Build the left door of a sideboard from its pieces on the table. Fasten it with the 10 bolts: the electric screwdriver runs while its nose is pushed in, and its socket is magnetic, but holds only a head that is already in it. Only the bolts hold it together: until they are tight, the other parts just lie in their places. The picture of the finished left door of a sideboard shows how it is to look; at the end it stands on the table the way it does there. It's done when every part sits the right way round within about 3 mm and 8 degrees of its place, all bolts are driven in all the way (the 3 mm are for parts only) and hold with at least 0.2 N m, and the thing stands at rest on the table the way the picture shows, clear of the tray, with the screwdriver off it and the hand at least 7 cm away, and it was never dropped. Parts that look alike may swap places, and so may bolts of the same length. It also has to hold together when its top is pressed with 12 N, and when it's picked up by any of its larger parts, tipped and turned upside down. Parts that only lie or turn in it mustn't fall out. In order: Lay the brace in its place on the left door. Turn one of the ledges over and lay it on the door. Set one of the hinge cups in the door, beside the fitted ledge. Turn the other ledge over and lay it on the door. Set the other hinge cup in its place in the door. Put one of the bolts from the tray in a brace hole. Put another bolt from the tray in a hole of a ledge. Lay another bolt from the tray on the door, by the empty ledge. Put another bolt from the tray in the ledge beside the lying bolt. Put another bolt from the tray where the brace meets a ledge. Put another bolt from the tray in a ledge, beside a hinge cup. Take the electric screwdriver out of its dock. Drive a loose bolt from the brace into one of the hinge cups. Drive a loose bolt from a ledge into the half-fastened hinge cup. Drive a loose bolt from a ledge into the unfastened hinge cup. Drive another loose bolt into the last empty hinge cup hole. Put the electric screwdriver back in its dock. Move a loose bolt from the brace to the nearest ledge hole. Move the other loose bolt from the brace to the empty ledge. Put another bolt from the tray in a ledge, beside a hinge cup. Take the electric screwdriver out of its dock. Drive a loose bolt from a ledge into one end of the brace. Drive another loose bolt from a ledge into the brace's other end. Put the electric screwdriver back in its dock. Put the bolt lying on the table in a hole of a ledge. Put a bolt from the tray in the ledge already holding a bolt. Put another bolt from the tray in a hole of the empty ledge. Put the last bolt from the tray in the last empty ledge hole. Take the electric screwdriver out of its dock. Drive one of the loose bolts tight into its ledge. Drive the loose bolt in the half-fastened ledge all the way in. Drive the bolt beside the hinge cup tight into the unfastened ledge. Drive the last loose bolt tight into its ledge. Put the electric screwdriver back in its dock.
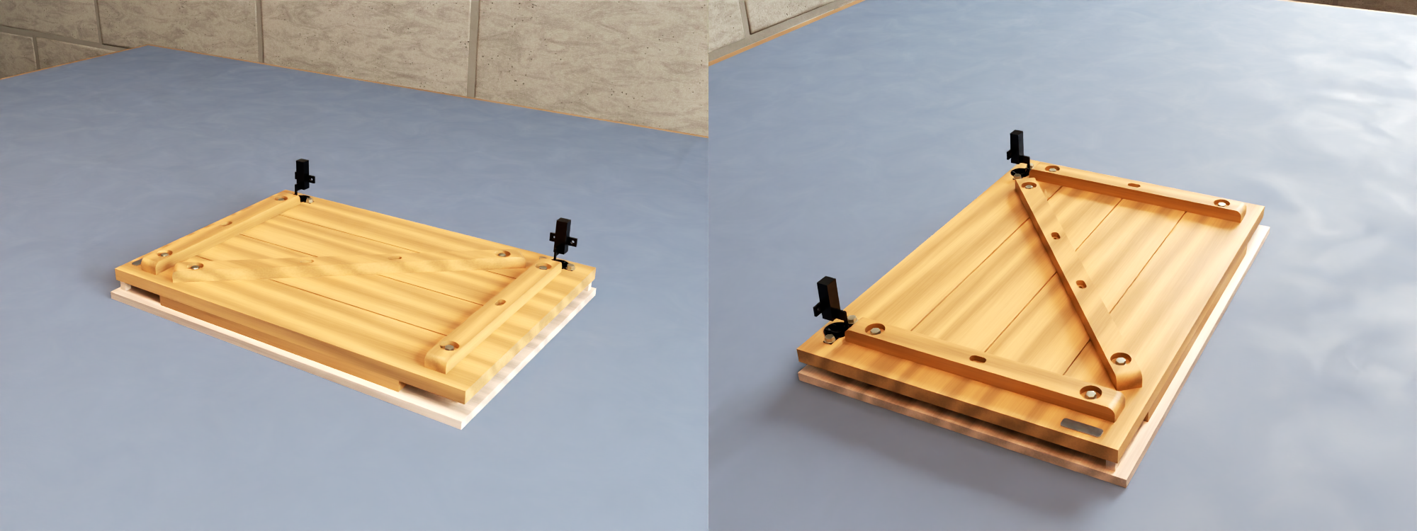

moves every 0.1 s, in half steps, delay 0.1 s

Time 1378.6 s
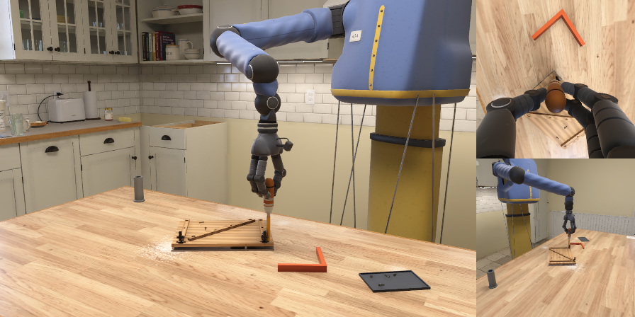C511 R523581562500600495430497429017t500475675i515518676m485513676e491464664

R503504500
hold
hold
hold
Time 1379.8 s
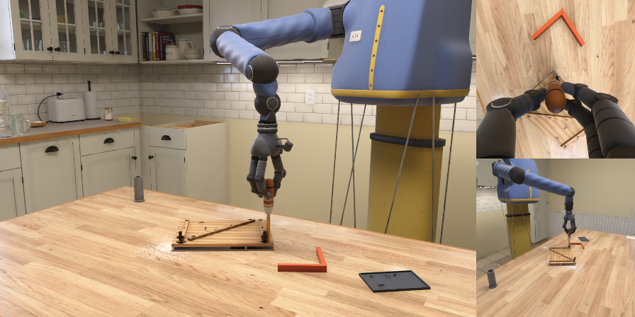C511 R523582562501600495430497429017t500475675i515518676m485513676e491464664

hold
hold
hold
hold
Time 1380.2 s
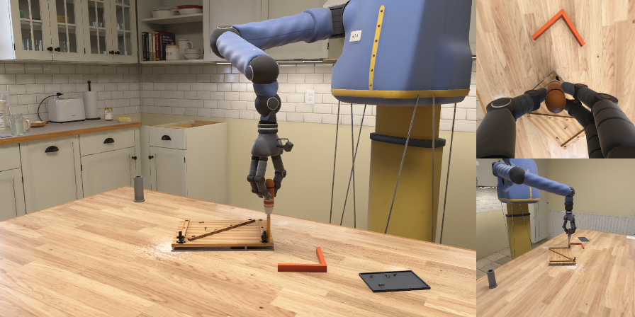C511 R523582562500600495430497429017t500475675i515518676m485513676e491464664

R502504501
hold
hold
hold
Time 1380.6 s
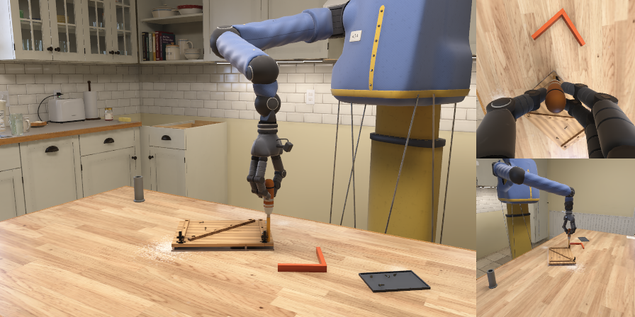C511 R523582562500600495430496429017t500475675i515518676m485513676e491464665

Rm500491496
hold
hold
Rm500492497
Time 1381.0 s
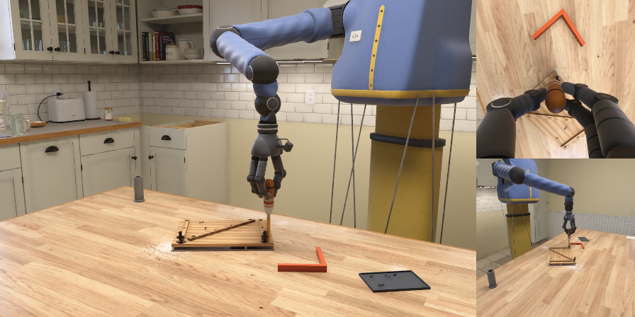C511 R523582562501600495430497429018t500475675i515519676m485512676e491464665

hold
hold
hold
hold
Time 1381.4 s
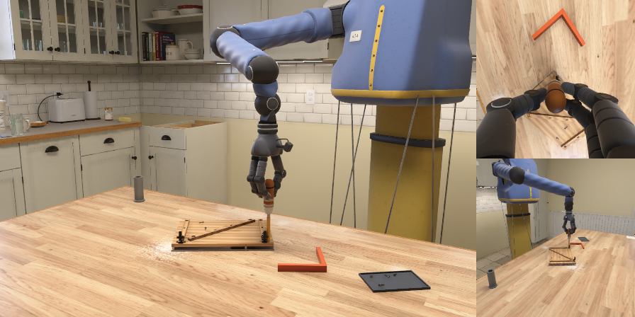C511 R523582562501600495430497429018t500475675i515519676m485513676e491464665

hold
hold
hold
hold
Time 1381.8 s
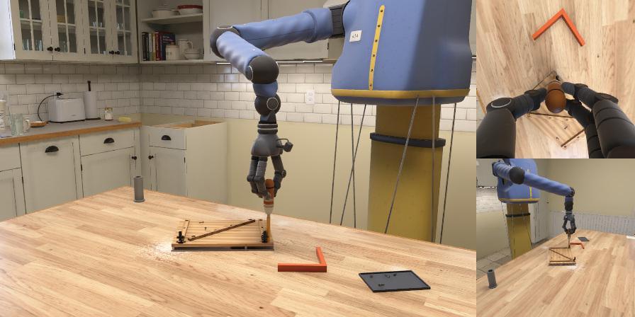C511 R523582562501600495430497429018t500475675i515519676m485513676e491464665

hold
hold
hold
hold
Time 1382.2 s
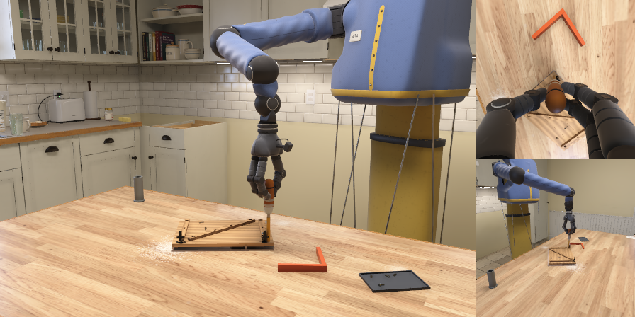C511 R523582562501600495430497429018t500475675i515519676m485513676e491464665

hold
hold
hold
hold
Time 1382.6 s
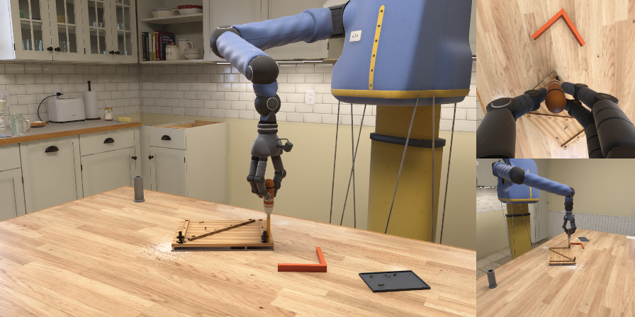C511 R523582562501600495430497429018t500475675i515519676m485513676e491464665

hold
hold
hold
hold
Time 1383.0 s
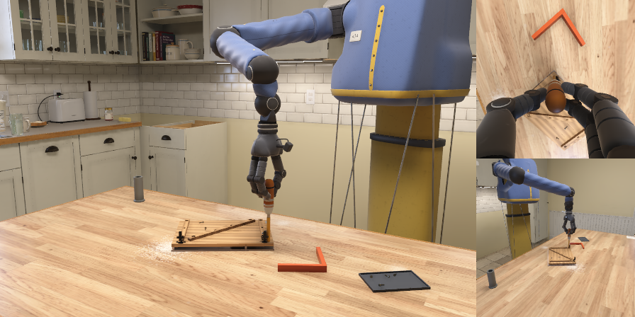C511 R523582562501600495430497429018t500475675i515519676m485513676e491464665

hold
hold
hold
hold
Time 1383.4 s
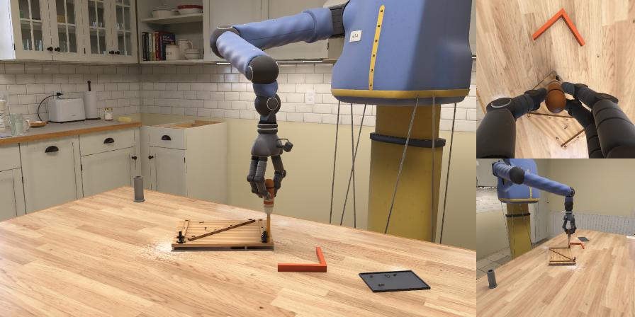C511 R523582562501600495430497429018t500475675i515519676m485513676e491464665

hold
hold
hold
hold
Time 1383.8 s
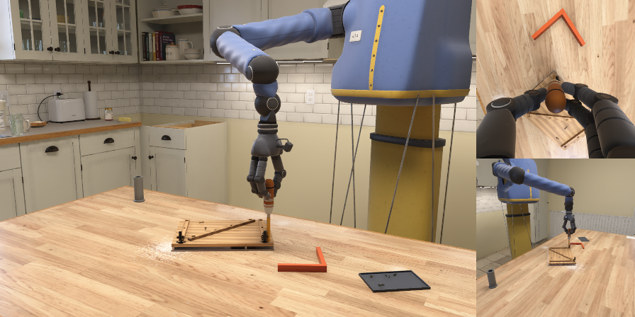C511 R523582562501600495430497429018t500475675i515519676m485513676e491464665

hold
hold
hold
hold
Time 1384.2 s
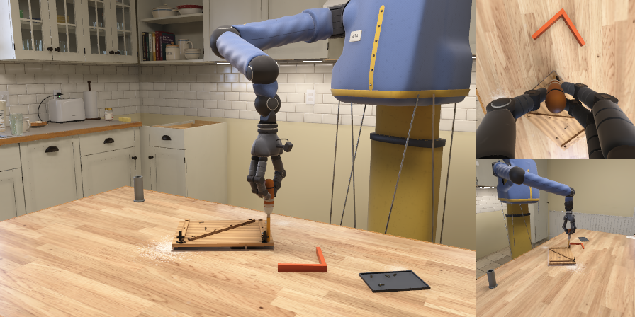C511 R523582562501600495430497429018t500475675i515519676m485513676e491464665

hold
hold
hold
hold
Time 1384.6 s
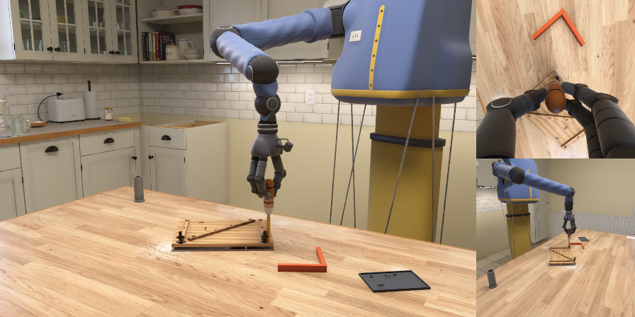C511 R523582562501600495430497429018t500475675i515519676m485513676e491464665

hold
hold
hold
hold
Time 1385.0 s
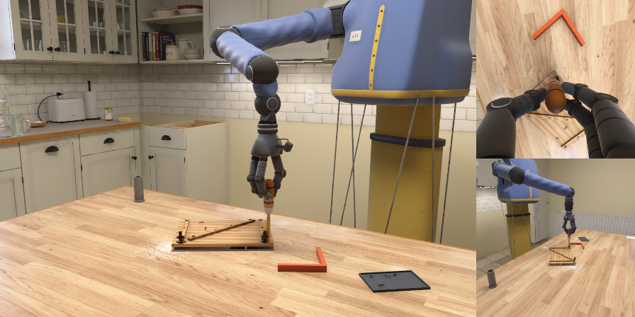C511 R523582562501600495430497429018t500475675i515519676m485513676e491464665

hold
hold
hold
R503502500502496501500
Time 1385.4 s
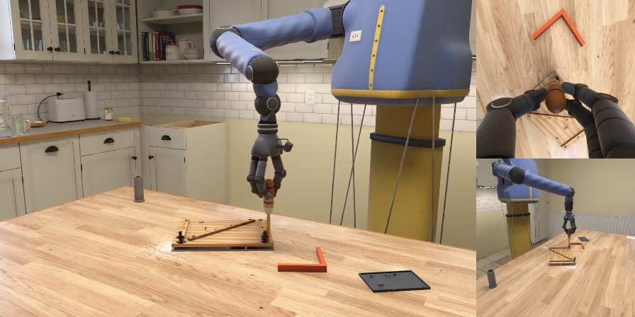C511 R523582562501600495430497429018t500475675i515519676m485513676e491464665

R503500500502488501500
R501498498500484500500
R500498500500486500500
R502498501500488500500
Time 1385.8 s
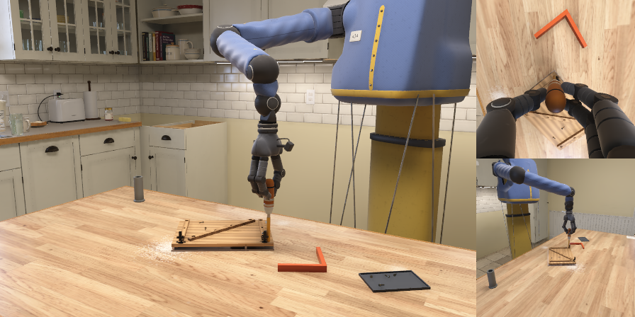C511 R523582562501600495435497424018t500475675i515519676m485512676e491463664

R502496501
R502494501500502500500
R503494500500508500500
R503494500500512500500
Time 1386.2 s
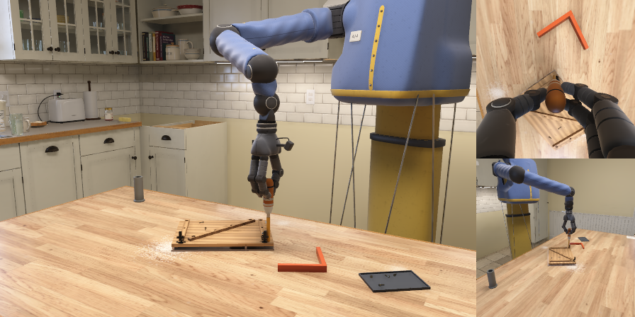C511 R522581563501600495439497421018t500475675i515519676m485513676e491463665

R502492501502516501500
R501492498502512501500
R503492497499502502500
R504492498499494502500
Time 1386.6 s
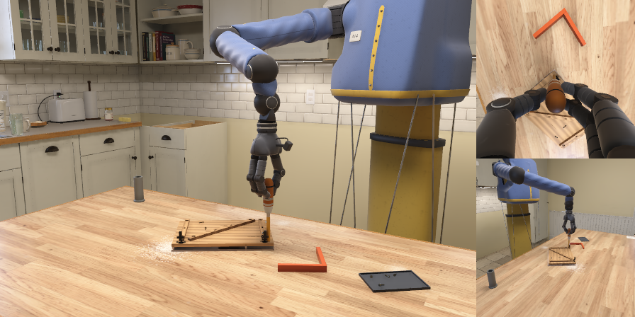C511 R522581563501600495431497427018t500475675i515519677m485513676e491464664

R506492499500488500500
hold
R503496500500500500500
R502496501500506500500
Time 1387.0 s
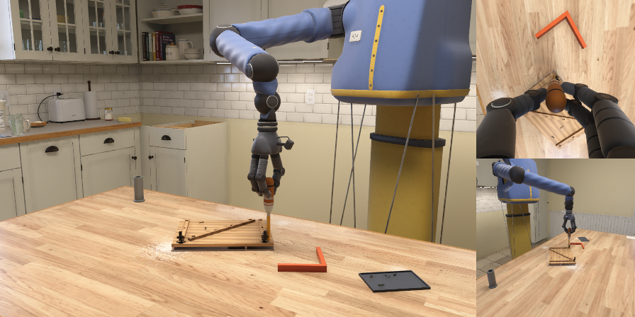C511 R523581562501600495435496424018t500475675i515519677m485513676e491463665

R502498501500506500500
R503498500500504500500e502498494
hold
hold
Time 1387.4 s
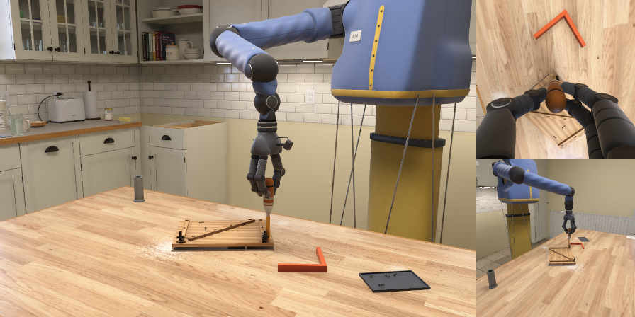C511 R523581563501600495433497426018t500475675i515519677m485513676e491463665

hold
hold
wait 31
R503492500
R503482500
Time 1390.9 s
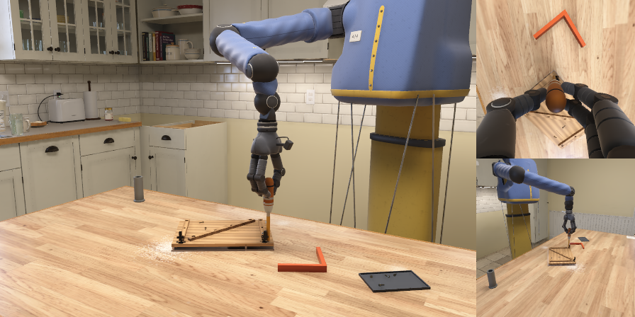C511 R523581562501600495433497426018t500475675i515519677m485513676e491463664

R506470499
R506458499
R503456500
R497464503
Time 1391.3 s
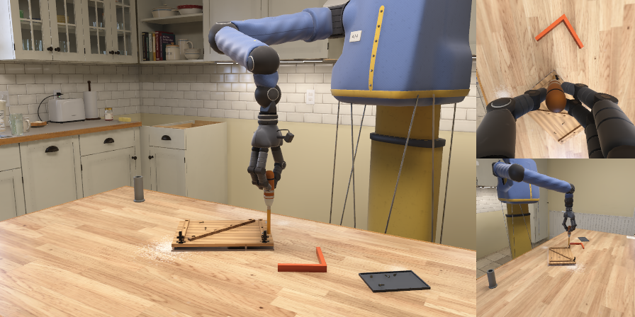C511 R523575562501600495433496426018t500475675i515519677m485513676e490460665

R496478505
hold
hold
hold
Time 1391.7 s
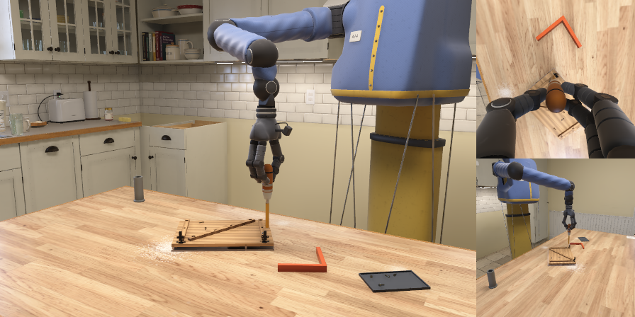C511 R522571563501600495433496426018t500475675i515519677m485513676e489457666

hold
hold
hold
hold
hold
hold
hold
hold
hold
hold
hold
hold
Rm500491496
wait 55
Rm500492497
hold
hold
hold
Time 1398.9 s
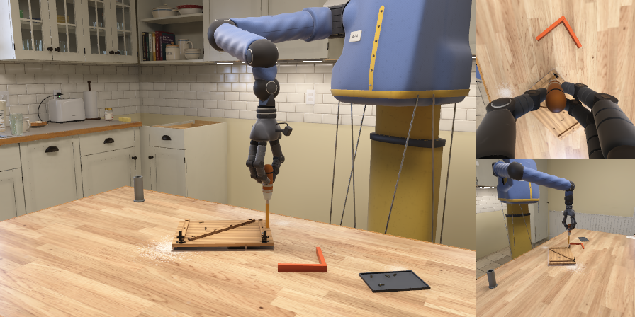C511 R522571563501600495433497426018t500475675i515519677m485513676e489457666

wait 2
R502494507497502500500
R497494519491506498500
R491496536484510494500e462504577
R485498553476514491500e448508616
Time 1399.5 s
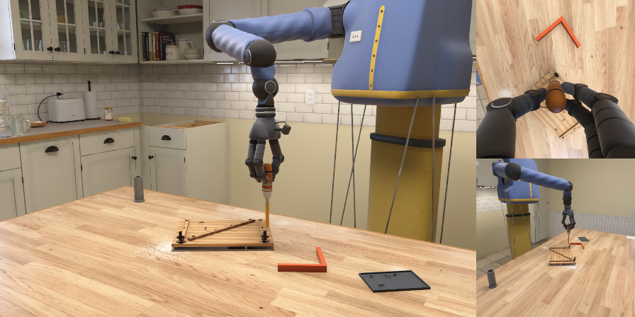C511 R521571566502600490430494429018t500475675i515519677m485513676e487458670

R481500560472516487500
R480506564472518484500
R480506564470518483500e467550662
R482510563468518482500
